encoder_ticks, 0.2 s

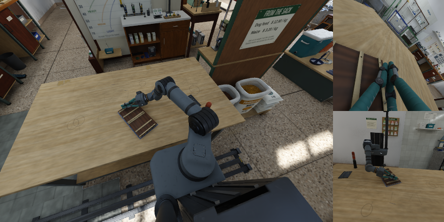R joints 31 -49 85 69 83 76 -85, 630 332 56, 11 95 -29, 4 29 96, 5. Torso joints 726. Base. Camera 8 148 788, 54 -16 -83, -29 -96 0
2395,1495,3012,2835,2997,2911,1085,5,726,0,0,2048

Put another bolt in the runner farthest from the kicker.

2395,1489,3010,2841,3007,2909,1081,0,726,0,0,2048
